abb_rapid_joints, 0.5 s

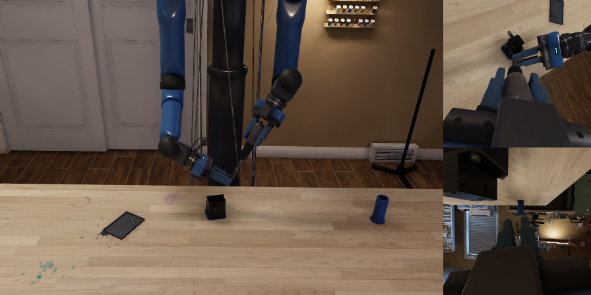R joints -2 0 76 66 -72 71, 456 -10 109, 17 87 -45, -98 10 -19, 14. L joints -7 -6 124 29 -94 -18, 439 65 258, 29 -52 -80, -60 -76 27, 37. Torso joints 781. Base. Camera 1633 -74 877, -88 3 -48, 2 100 3
T_ROB_R: MoveAbsJ [-1.8,0.0,76.1,65.6,-72.2,70.9], vmax, fine, tool0;
T_ROB_R: g_MoveTo 13.7;
T_ROB_L: MoveAbsJ [-6.9,-6.1,124.2,28.5,-94.0,-18.3], vmax, fine, tool0;
T_ROB_L: g_MoveTo 37.5;
Set_torso [781.4];
Set_base [0.0,0.0,0.0];

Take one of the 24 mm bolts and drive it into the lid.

T_ROB_R: MoveAbsJ [4.8,-1.4,84.1,57.2,-77.8,61.1], vmax, fine, tool0;
T_ROB_R: g_MoveTo 18.7;
T_ROB_L: MoveAbsJ [-5.6,-5.6,126.8,29.3,-97.1,-17.8], vmax, fine, tool0;
T_ROB_L: g_MoveTo 0.0;
